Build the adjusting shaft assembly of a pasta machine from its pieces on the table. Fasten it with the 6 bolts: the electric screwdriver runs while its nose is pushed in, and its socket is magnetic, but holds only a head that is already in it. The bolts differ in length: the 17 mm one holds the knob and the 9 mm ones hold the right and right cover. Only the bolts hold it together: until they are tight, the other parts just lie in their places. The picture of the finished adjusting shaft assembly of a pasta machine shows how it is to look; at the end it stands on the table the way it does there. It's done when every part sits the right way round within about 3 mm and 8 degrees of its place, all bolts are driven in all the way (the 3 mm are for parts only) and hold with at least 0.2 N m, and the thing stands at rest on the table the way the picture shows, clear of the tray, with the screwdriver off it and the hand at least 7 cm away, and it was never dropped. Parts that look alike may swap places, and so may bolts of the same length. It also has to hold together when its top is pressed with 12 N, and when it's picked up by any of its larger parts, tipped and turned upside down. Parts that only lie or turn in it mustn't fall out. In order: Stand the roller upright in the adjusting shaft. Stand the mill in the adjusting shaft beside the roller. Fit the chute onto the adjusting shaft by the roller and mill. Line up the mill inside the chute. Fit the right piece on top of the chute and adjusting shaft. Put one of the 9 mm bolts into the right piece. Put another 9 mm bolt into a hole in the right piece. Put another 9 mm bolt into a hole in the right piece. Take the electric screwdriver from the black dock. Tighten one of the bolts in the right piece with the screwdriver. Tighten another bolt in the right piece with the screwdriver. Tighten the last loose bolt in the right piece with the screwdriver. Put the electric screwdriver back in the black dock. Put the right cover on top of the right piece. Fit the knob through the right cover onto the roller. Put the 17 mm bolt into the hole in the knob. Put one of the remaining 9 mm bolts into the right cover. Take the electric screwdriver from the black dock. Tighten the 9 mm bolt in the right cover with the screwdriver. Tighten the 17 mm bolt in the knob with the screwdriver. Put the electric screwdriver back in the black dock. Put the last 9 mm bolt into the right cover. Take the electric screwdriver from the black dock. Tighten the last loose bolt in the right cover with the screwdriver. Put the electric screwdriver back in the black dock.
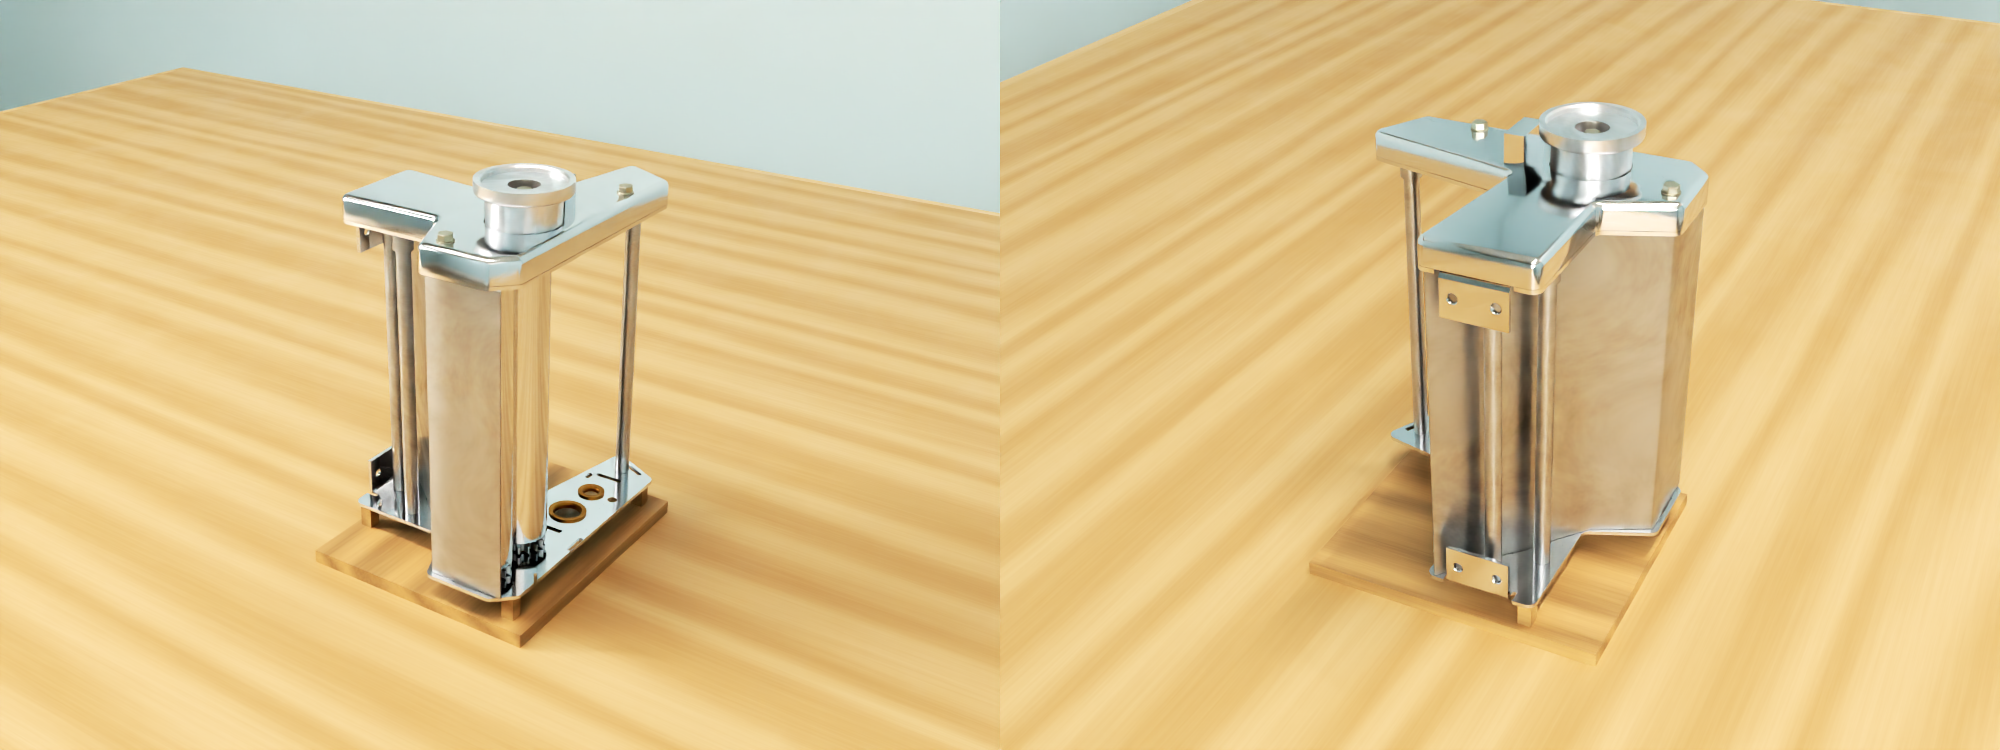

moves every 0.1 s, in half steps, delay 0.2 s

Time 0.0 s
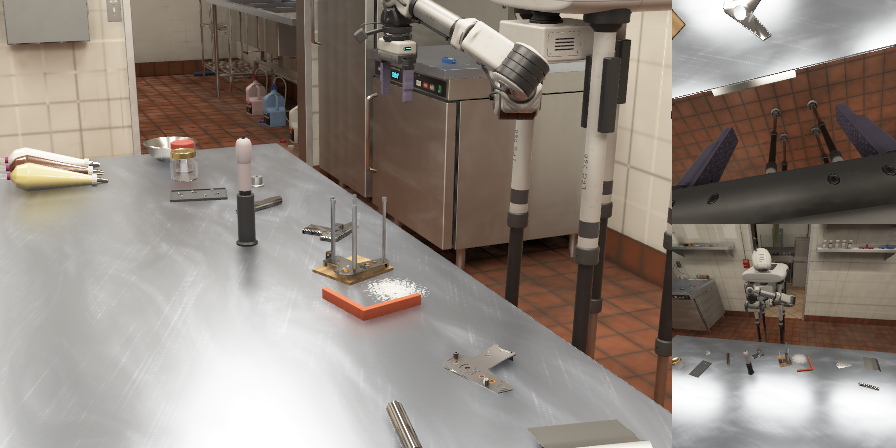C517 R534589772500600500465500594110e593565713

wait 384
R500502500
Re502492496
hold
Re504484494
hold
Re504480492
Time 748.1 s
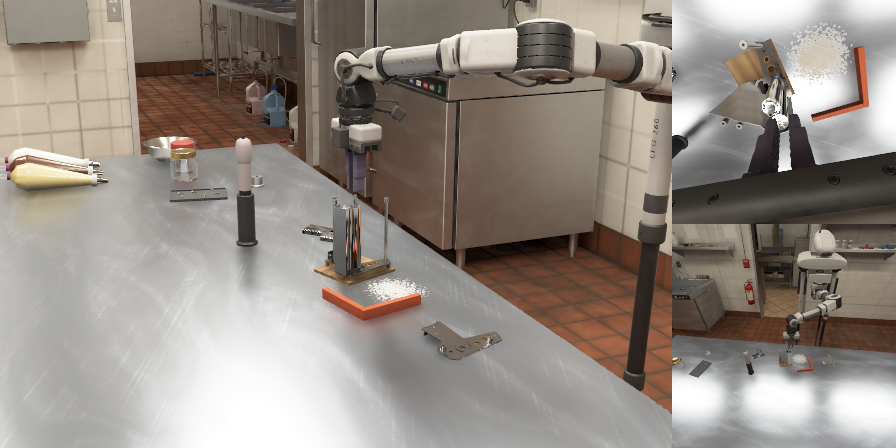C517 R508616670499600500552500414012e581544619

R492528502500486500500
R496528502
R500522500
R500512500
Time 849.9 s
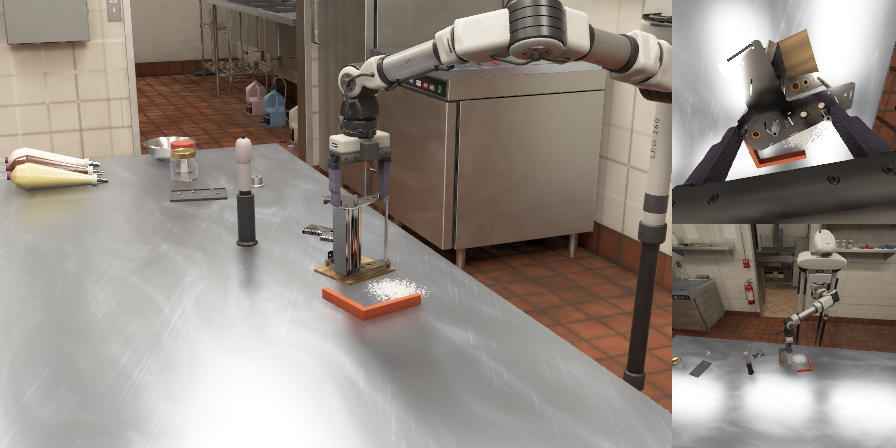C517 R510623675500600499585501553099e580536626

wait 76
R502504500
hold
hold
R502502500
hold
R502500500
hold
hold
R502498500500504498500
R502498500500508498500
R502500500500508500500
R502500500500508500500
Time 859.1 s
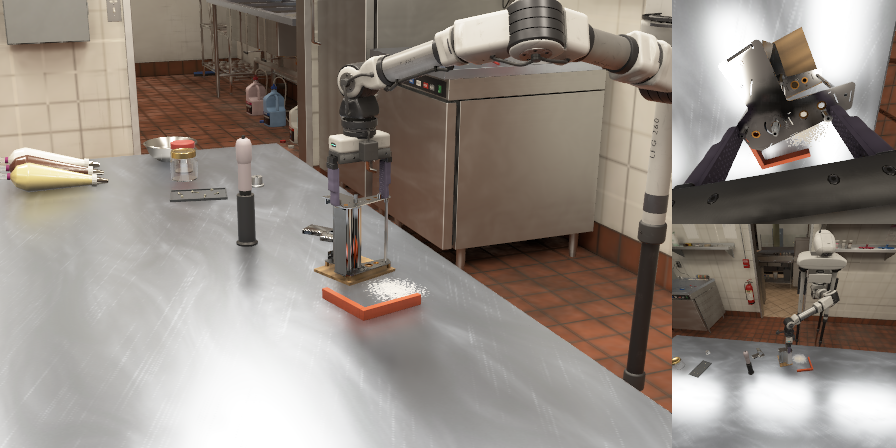C517 R510623675501600499588500547099e580536625

R502500498502506500500
hold
hold
hold
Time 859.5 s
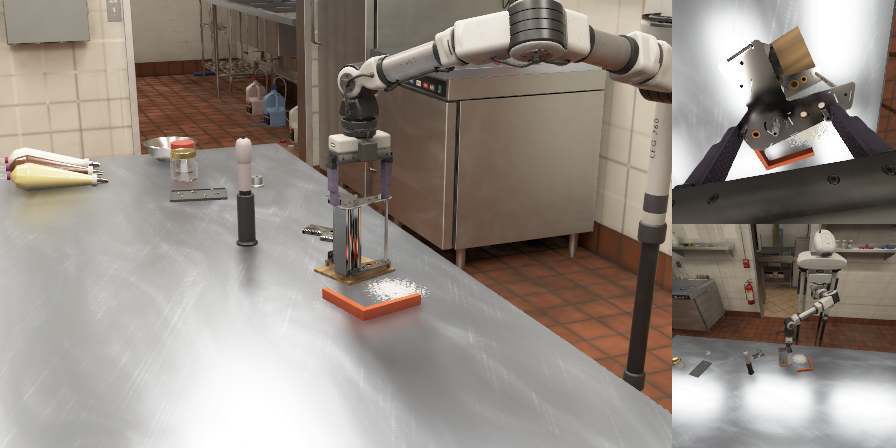C517 R510623675500600500591500542099e580537625

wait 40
R502500500
R502502500
hold
R502498500
hold
hold
hold
hold
hold
hold
hold
hold
hold
R502500500
R500502500
hold
hold
hold
hold
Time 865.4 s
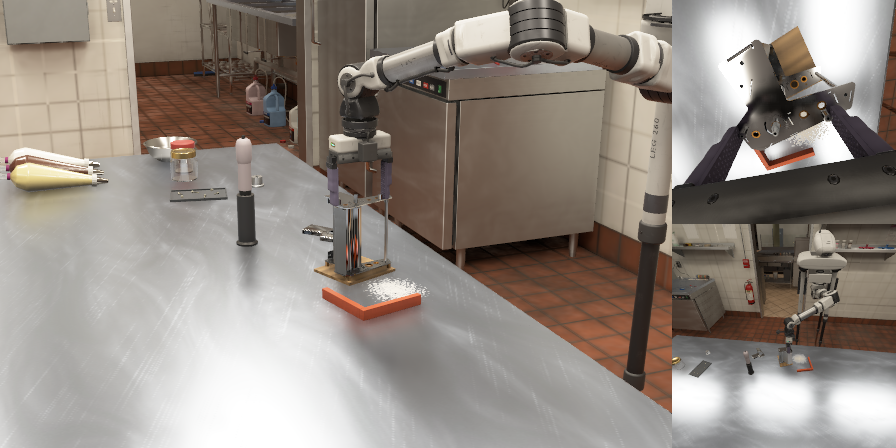C517 R510623675500600500591500542099e580537625

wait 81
R500506500
R500510500500500498500
hold
hold
R502512500
hold
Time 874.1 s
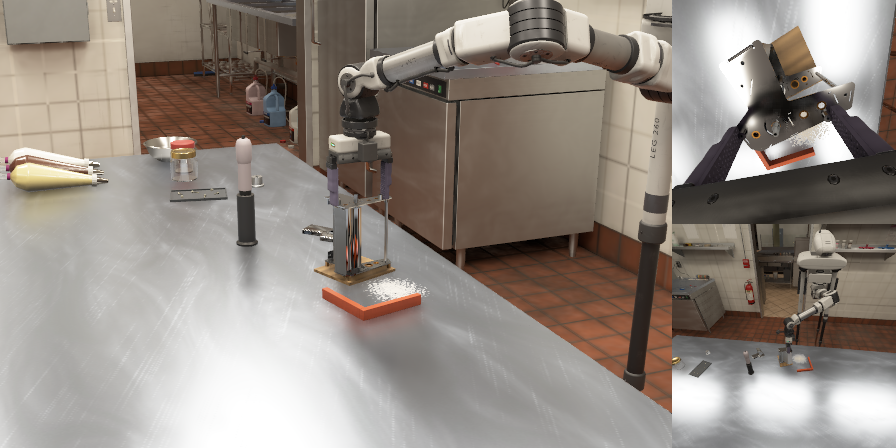C517 R510623675500600499591500542099e580537625

R502512500502500496500
hold
hold
hold
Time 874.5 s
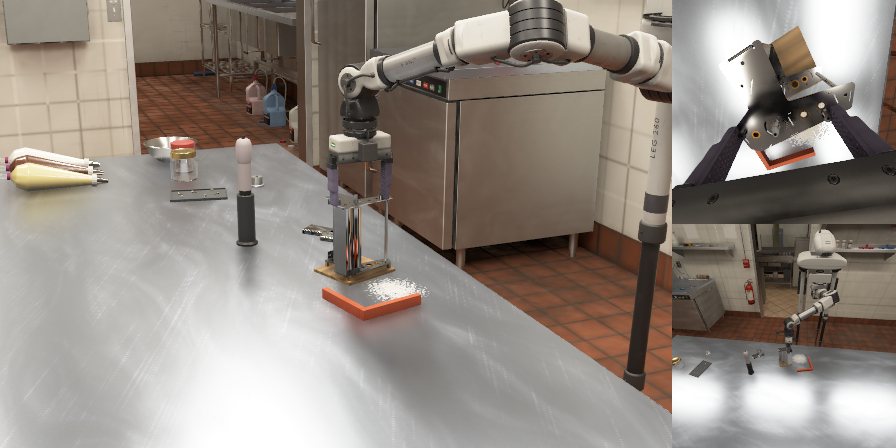C517 R510623675500600499591500542099e580537625

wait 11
R500514500
hold
hold
hold
hold
hold
hold
hold
Re498500504
hold
hold
hold
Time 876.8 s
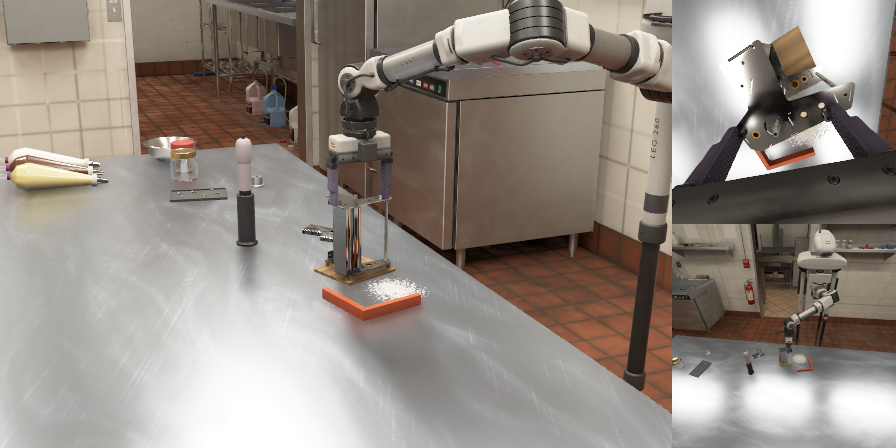C517 R510623675500600499591500542099e580536626

hold
hold
hold
hold
R502512498
hold
hold
R502514500
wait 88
R500514498502496496500
R500512500502494496500
R502514500502492496500
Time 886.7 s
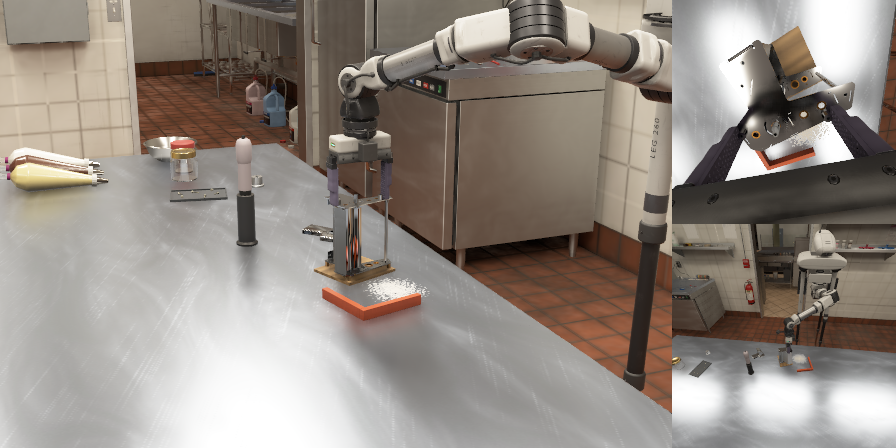C517 R510623675500600499591500542099e580536626

R500514500502492498500
R500514500502492498500
R500512498500492496500
R500512500500492496500
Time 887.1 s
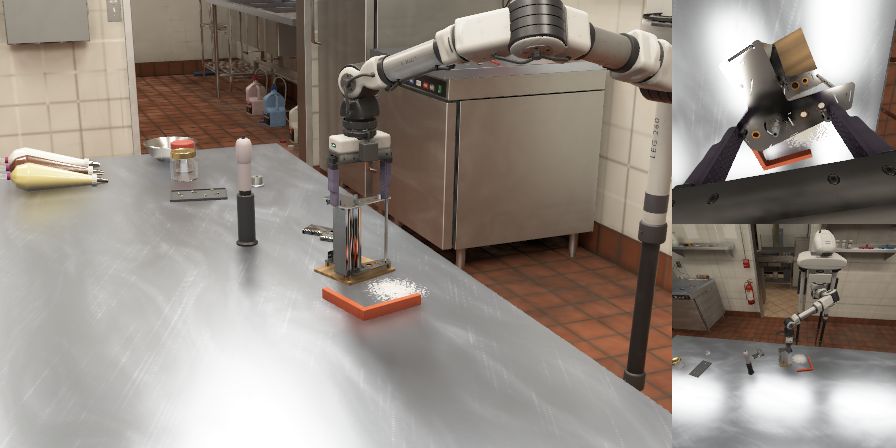C517 R510623675500600500589500546099e580536626

hold
R500514500
hold
hold
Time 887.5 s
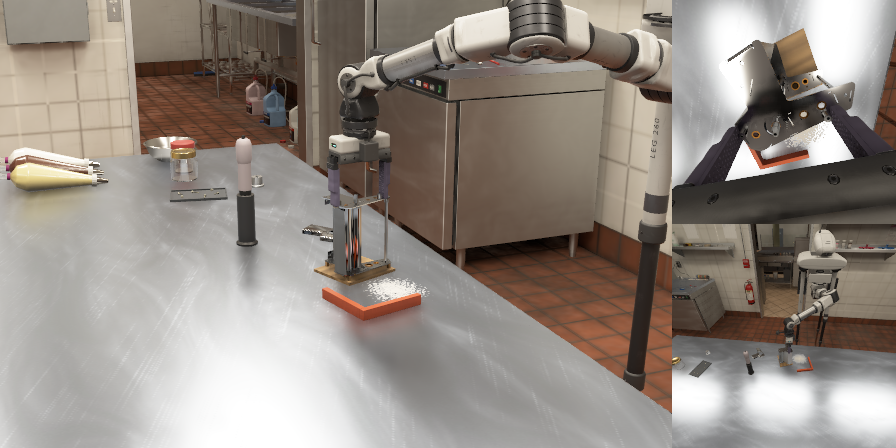C517 R510623675500600499587500550099e580536626

hold
hold
hold
Re498502504
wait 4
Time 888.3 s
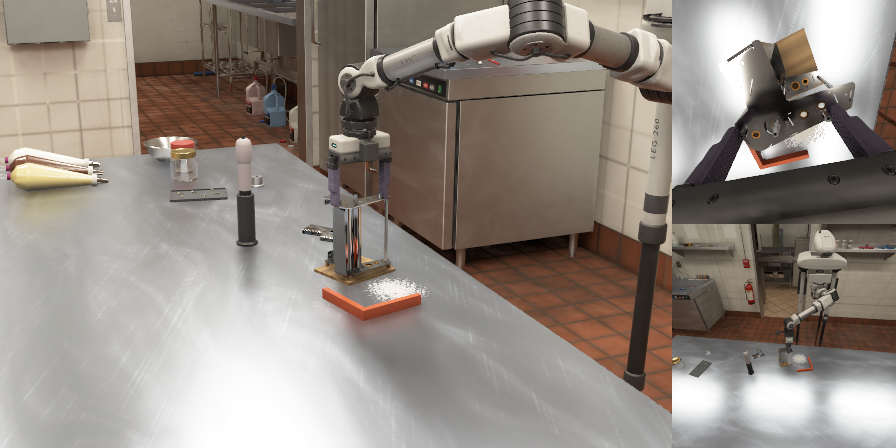C517 R510623675500600499587500550099e580535627

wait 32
R502514498502498496500
R500514498502494496500
R500514500502492496500
R502514500502492498500
R500514500502492498500
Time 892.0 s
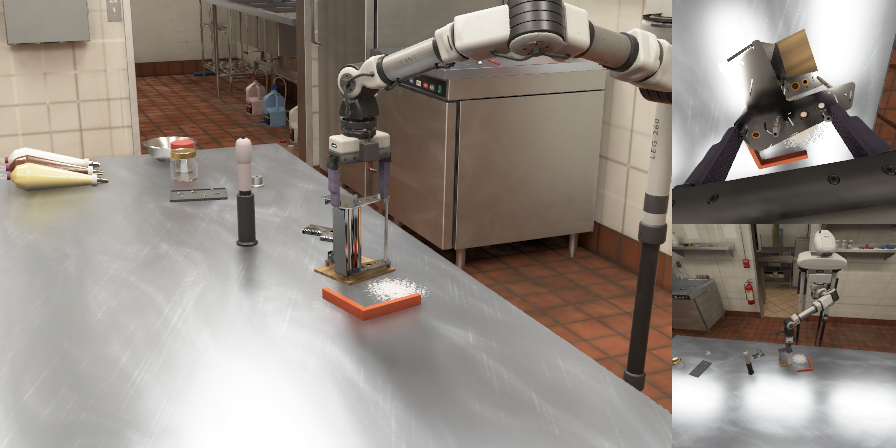C517 R510623675500600500586500551099e580535627

R500512498502490496500
R502514498500492496500
R502514498500492496500
hold
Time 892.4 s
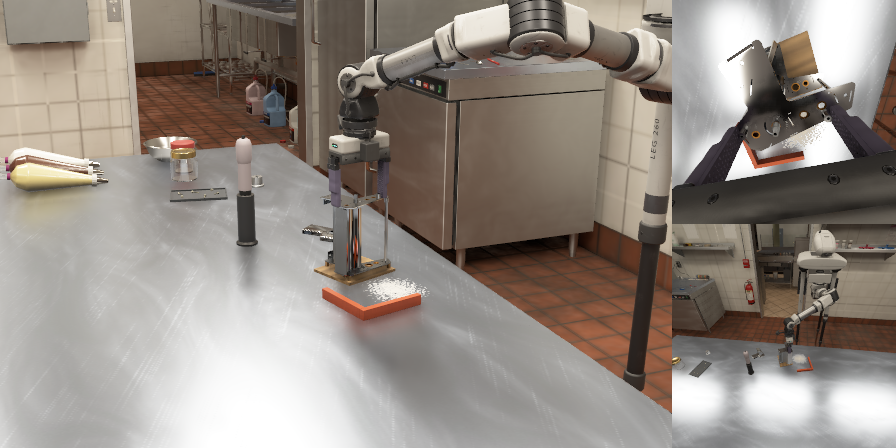C517 R510623675500600500583500556099e580534627

hold
hold
hold
hold
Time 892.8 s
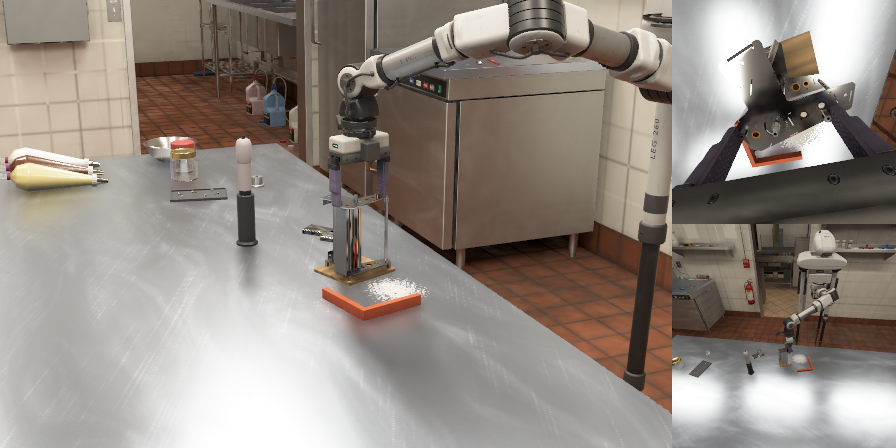C517 R510623675500600499582500558099e580534627

hold
hold
Re498502502
hold
hold
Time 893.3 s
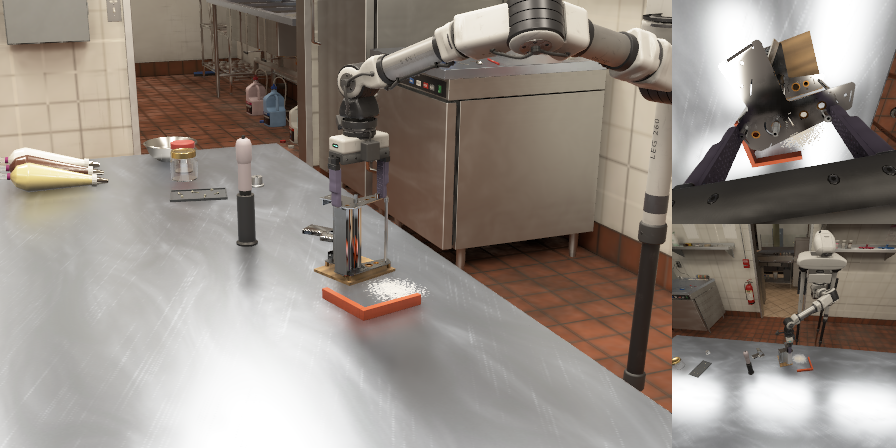C517 R510623675500600499582500558099e580534627

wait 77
R502512500
R502512500502498498500
R500510500
R500510498502498496500
